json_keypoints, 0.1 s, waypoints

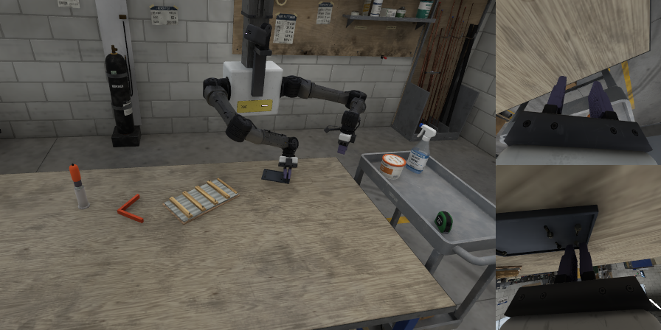R 456 81 28, 55 -19 -82, 32 95 0, 8. L 465 371 169, 0 0 -100, -73 68 0, 39. Base. Camera 1700 -562 969, -80 27 -54, 28 96 6
{"right": {"points": [390.0, 103.4, 125.8, 451.1, 67.6, 28.0, 460.4, 94.5, 28.0]}, "left": {"points": [464.5, 370.8, 288.8, 443.4, 391.0, 168.7, 486.6, 350.5, 168.9]}, "base": [0.0, 0.0, 0.000]}

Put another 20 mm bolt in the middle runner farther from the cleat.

{"right": {"points": [389.5, 102.4, 125.8, 450.6, 66.3, 27.9, 460.2, 93.9, 28.1]}, "left": {"points": [464.9, 369.7, 288.9, 443.4, 390.9, 169.0, 486.8, 350.7, 168.7]}, "base": [0.4, 0.5, -0.001]}
